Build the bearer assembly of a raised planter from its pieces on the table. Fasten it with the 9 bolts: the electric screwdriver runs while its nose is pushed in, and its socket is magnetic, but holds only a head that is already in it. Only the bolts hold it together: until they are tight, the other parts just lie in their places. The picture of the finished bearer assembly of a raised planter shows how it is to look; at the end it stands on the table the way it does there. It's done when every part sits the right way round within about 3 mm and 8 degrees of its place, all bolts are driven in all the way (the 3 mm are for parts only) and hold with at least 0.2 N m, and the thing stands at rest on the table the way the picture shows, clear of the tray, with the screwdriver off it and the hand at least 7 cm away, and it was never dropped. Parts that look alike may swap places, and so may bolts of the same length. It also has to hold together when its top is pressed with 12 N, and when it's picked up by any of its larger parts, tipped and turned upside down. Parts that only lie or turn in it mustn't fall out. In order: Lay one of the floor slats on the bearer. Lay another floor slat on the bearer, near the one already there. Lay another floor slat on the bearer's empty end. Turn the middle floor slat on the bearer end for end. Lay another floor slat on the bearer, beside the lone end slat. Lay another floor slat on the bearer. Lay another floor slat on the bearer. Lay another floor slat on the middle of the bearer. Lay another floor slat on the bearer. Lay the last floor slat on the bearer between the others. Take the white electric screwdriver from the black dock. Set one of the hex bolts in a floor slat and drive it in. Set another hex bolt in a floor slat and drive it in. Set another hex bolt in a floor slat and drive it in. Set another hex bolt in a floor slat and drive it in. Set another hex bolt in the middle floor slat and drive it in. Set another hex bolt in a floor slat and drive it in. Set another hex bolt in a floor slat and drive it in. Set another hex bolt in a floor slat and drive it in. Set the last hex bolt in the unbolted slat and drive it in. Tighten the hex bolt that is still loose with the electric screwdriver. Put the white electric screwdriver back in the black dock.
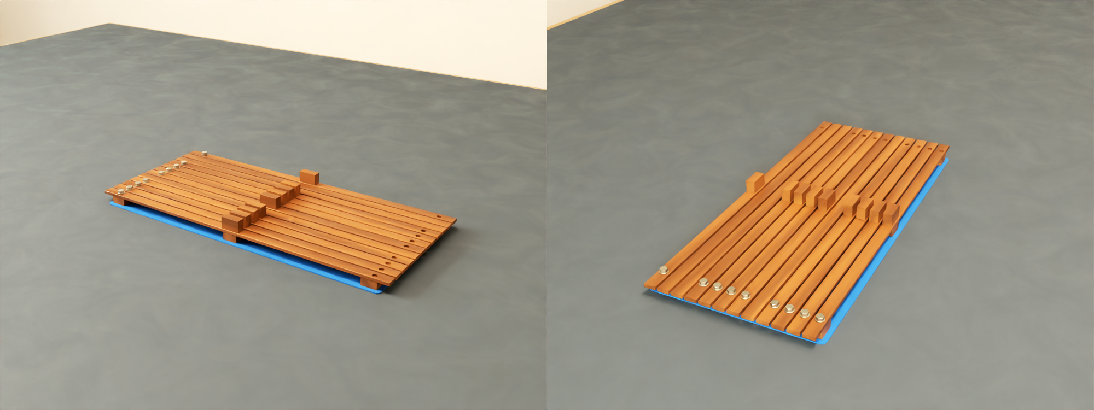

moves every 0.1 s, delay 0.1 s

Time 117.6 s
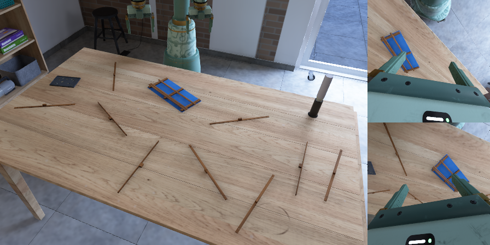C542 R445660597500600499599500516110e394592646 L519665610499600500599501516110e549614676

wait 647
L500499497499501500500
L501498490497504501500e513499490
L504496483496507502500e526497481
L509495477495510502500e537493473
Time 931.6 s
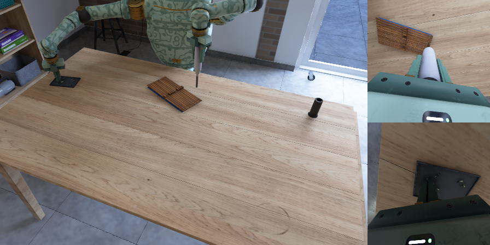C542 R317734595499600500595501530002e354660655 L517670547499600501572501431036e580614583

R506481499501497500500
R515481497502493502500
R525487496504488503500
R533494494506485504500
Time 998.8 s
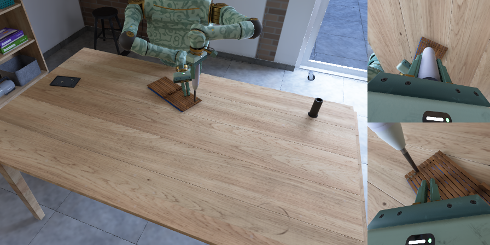C542 R505729554519563425403500475009e428666587 L515691545500600501439501421036e581642573

hold
hold
hold
L500502501
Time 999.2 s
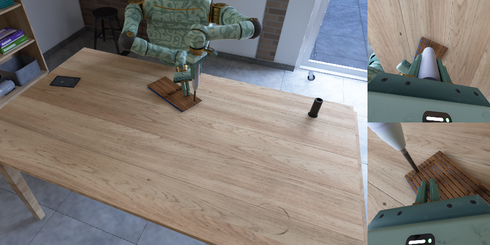C542 R505729554519563425403500475009e428666587 L515692545500600501439501421036e581642573

hold
L500502500
hold
L501502500
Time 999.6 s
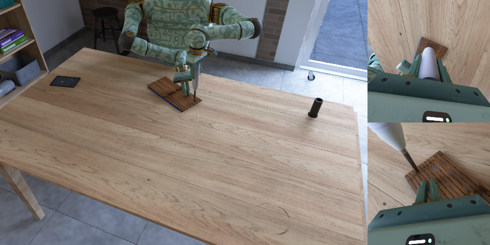C542 R505729554519563425403500475009e428666587 L515692545500600501439501421036e581643573

hold
L500502501
L500503501
hold
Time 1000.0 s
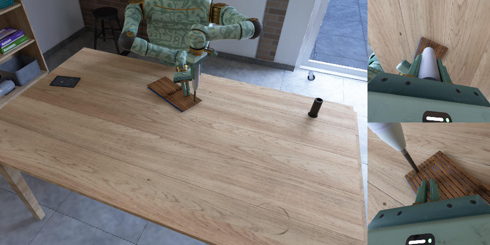C542 R505729554519563425403500475009e428666587 L515692545500600500439500421036e581643573

L500502500
hold
hold
hold
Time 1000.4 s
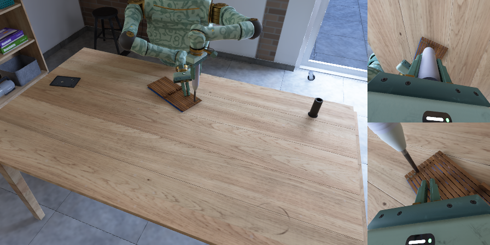C542 R505729554519563425403500475009e428666587 L515692545500600501439501421036e581643573

hold
L500502501
L500503501
hold
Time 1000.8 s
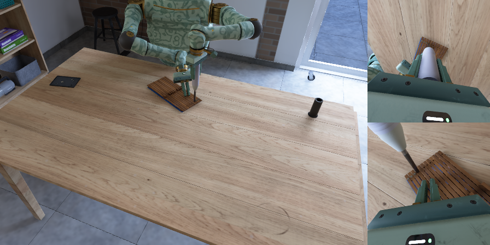C542 R505729554519563425403500475009e428666587 L515692545500600500439500421036e581643573

hold
hold
hold
L501502500
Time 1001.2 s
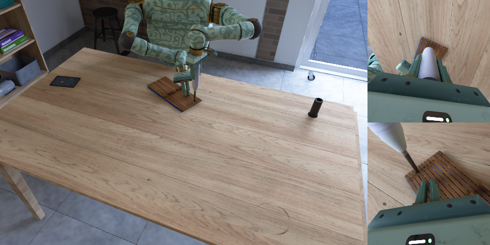C542 R505729554519563425403500475009e428666587 L515692545500600500439500421036e581643573

hold
hold
L500502500
hold
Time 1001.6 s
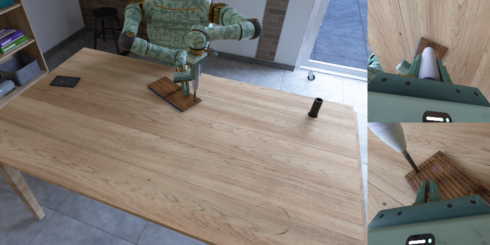C542 R505729554519563425403500475009e428666587 L515692545500600501439500421036e582643573

hold
hold
hold
L500502501
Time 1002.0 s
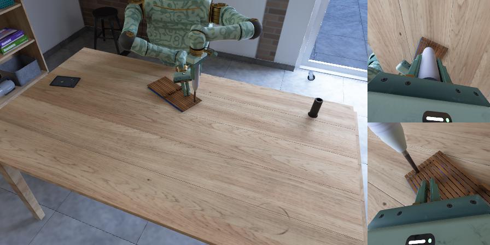C542 R505729554519563425403500475009e428666587 L515692545500600501439501420036e581643573

hold
hold
hold
hold
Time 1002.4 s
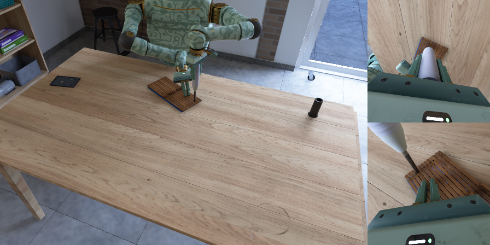C542 R505729554519563425403500475009e428666587 L515693545500600500439500421036e581643573

hold
hold
hold
R500501500 L500501500
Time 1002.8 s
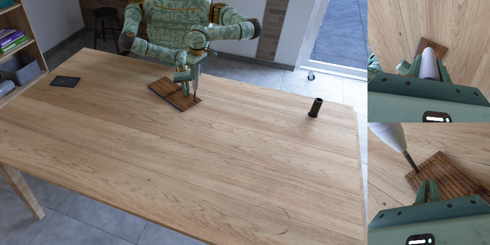C542 R505729554519563425403500475009e428666587 L515693545500600500439500421036e581643573

R500503500 L500499500
R500503501 L500498500
L500498501
L500496501
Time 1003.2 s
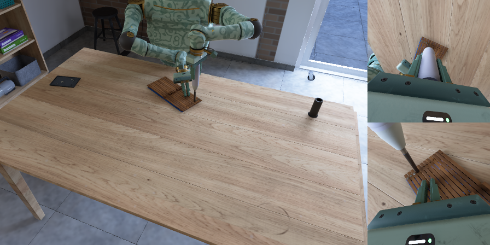C542 R505730554519563425403500475009e428667587 L515692545500600501439501421036e581643573

L500493500
L500489500
R500498501 L500486501
R500489501 L500483501
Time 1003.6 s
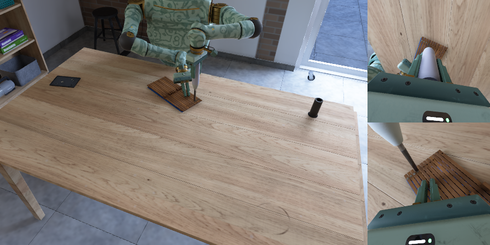C542 R505730554519564425403500475009e428666587 L515688545500600501439500421036e581641573

R498480500 L500479501500498500500
R486480503502502500500 L499479500500493500500
R472484506503505500500 L498484500500487500500
R458492507505507501500 L498489499500483499500
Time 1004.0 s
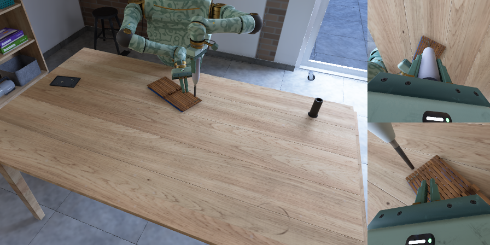C542 R499723555517565426403500478009e422661586 L515682545500600501447501415036e580635574

R449498508506508501500 L498491498500482499500
R445501510507509501500 L498492499500482500500
R445501511507510501500 L498492499500482500500
R445501511507510501500 L499492499499482500500
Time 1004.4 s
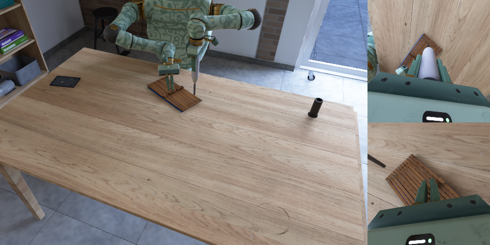C542 R477722559508572431401501490009e405657590 L514679544500600501472501404036e579631575

R445502510507510501500 L498492499499482500500
R444502511508510500500 L498492500500481500500
R444501511508510500500e458488527 L498493500500481500500
R444501511507509500500 L498493499500482500500
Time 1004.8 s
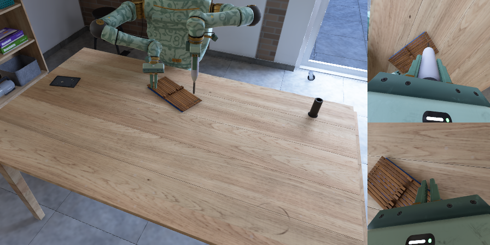C542 R453723563499579439400501504009e386653600 L513676543500600501500501400036e577627576

R445501511507509500500 L498492499500482500500
R445501511507510500500 L498492499500482500500
R445500510507510499500 L498492499500482500500
R446500511507509499500 L499492499500482500500
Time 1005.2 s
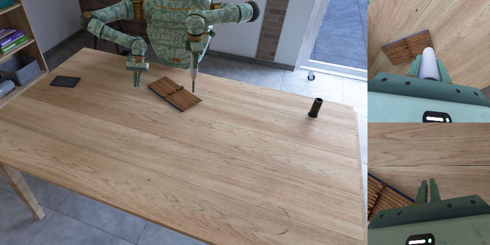C542 R430724567492585448402501517009e370651616 L513674543500600501527501404036e576623577

R447500511507509499500 L498492499500482500500
R447500511507509499500 L498492499500482500500
R446501511507509498500 L498492499499482500500
R446501511507510498500 L499492499499482500500
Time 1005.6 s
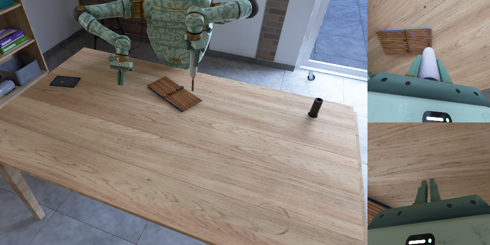C542 R407724571488590459405501530009e359650635 L512671542500600501551501414036e574619578

R447500511507510498500 L498492500500482500500
R448500511506509498500 L498493499500483500500
R448500511506509497500 L499494499500486500500
R448500511506509497500 L500495500500492500500
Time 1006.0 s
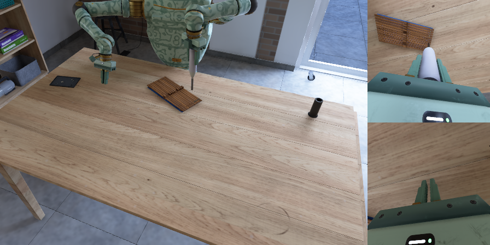C542 R384725575487594469410501543009e354652651 L511669541500600501571501429036e572615579

R447500511506509497500
R448500512506509497500 L500498501
R448500512506509497500
R448499511506509497500
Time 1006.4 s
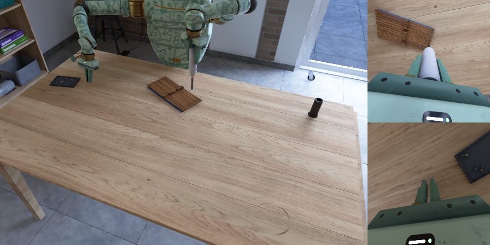C542 R362725579488597480416501555009e353653659 L511669541500600501573501431036e572615580

R447500512506510497500
R447500512506510496500
R447500511505509496500
R448500510505509496500e501496487
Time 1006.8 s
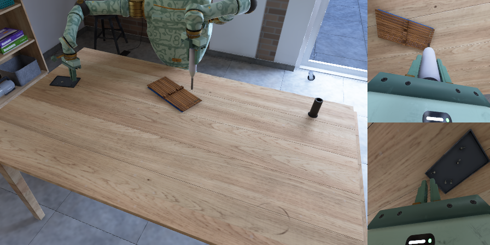C542 R336725585493599491426501567009e353653660 L511669541500600501572501431036e572615580

R450500510505509496500
R453499510505508497500
R458500509505507497500
R468499506503506498500e503499476
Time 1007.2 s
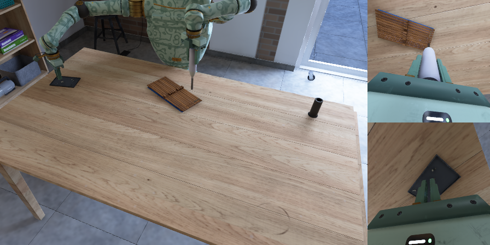C542 R318725588498600498433500574009e354653650 L511669541500600501572501431036e572615580

R479499504502506499500
R489498502501512500500
R497499501500521501500
R500499501500534501500
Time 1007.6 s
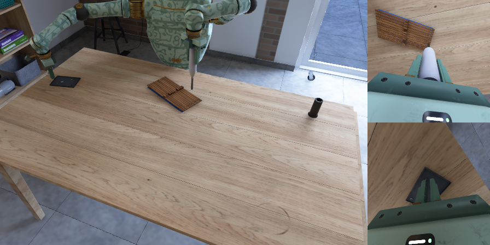C542 R313725589499600500448500586009e355652646 L511669541500600501572501431036e572615580

R500499501500544500500
R500500500500549500500
R501500500500549500500
R501499501500549500500
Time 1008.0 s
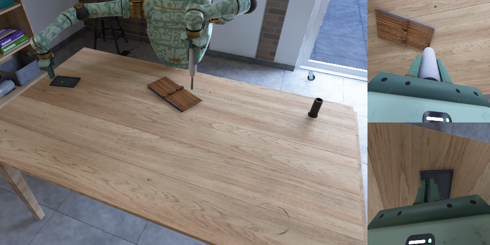C542 R313725589499600500514500599009e355652645 L511669541500600501572501431036e572615580

R500499501500550500500
R500499501501550500500
R501499501500549500500
R501499501500549500500
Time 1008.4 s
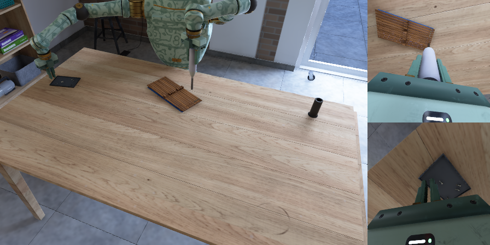C542 R313725589499600500582500557009e355652645 L511669541500600501572501431036e572615580

R500500501500550500500
R500500501500550500500
R500500501500549500500e500504501
R500499501500549500500
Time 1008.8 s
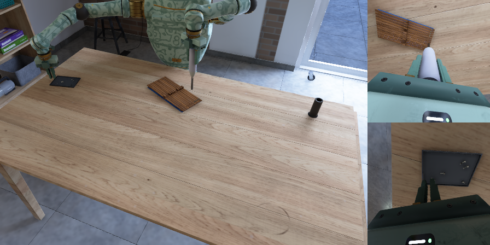C542 R313725589499600501600501496009e355652645 L511669541500600501572501431036e572615580

R500499501500550500500
R501499500500550500500
R501499501500549500500
R500499501500549500500
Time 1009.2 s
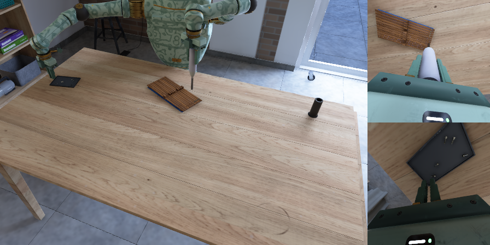C542 R313725589500600501571501430009e355653645 L511669541500600501572501431036e572615580

R500499501499550500500
R500499500499550500500
R500499501500549500500
R500499501500549500500
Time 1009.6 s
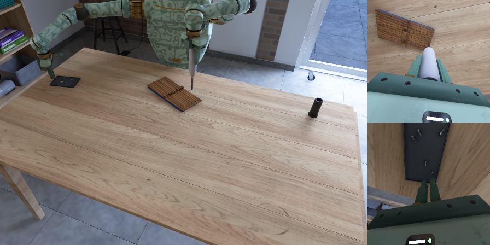C542 R313725589500600500497500400009e355652645 L511669541500600501572501431036e572615580

R501500501500548500500
R501499500500539500500
R500499500500528500500
R500502501499516500500
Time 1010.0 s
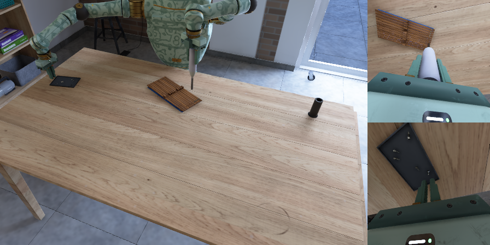C542 R313725589500600500450500413009e355652644 L511669541500600501572501431036e572615580

R500506501
R500507501
R500506500
hold
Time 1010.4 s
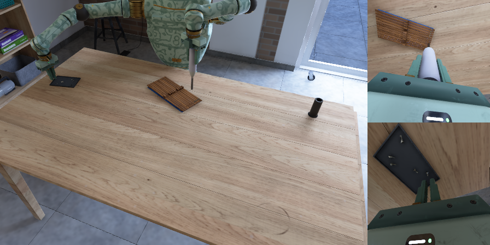C542 R313728589500600499446500416009e355653644 L511669541500600501572501431036e572615580

hold
hold
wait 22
R500501501
R501502501
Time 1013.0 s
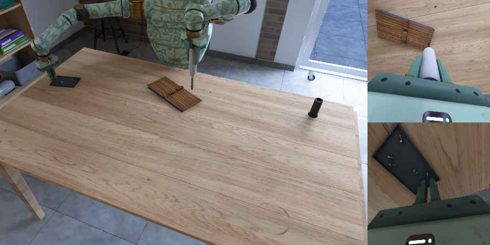C542 R313729589500600499446500416009e355653644 L511669541500600501572501431036e572615580

R501504500
R501504500500499500500
R501504499
R501504500
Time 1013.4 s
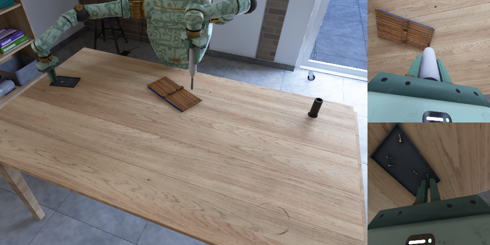C542 R313731589500600500447500415009e356654643 L511669541500600501572501431036e572615580

R501504500
R501504500
R501504500
R501504500
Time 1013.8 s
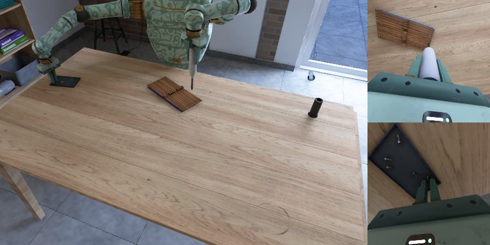C542 R314733588500600500447500415009e356655643 L511669541500600501572501431036e572615580

R501504501500499500500
hold
R500501501
hold
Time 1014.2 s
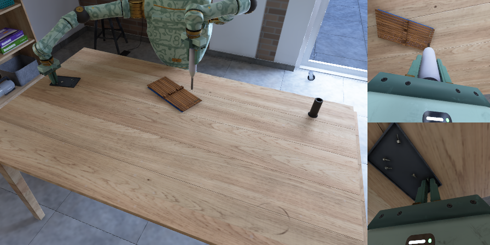C542 R314734588500600500448500415009e356655642 L511669541500600501572501431036e572615580

R500501500
hold
R500501501
hold
R500500501
hold
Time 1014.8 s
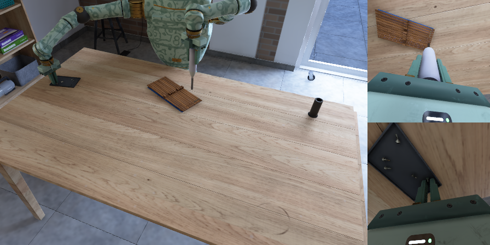C542 R314734588500600500448500415009e356656642 L511669541500600501572501431036e572615580

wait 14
R500499500500500500491
hold
hold
hold
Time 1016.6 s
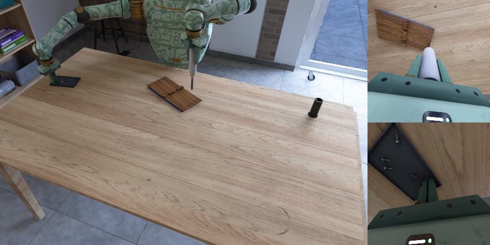C542 R314734588500600500448500415002e356656642 L511669541500600501572501431036e572615580

hold
R500495501
R500490501
R501485501
R501483501
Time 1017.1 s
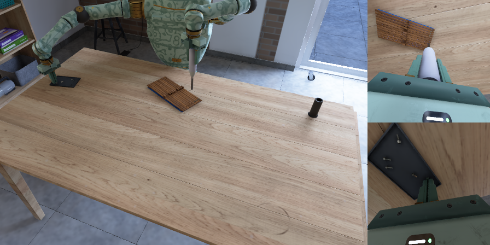C542 R314732588500600500448500415002e356654644 L511669541500600501572501431036e572615580

R501485501
R500490501500499500500
R500495501500490500500
R500498501500479500500
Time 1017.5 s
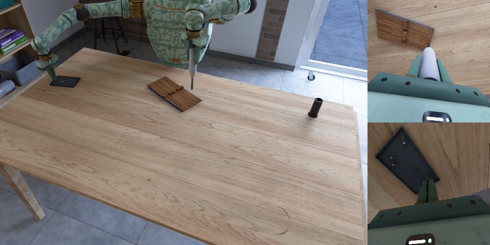C542 R314726588500600499450500414002e355653645 L511669541500600501572501431036e572615580

R500499500500466500500
R500500500500456500500
R501500500500452500500
R501499501500451500500
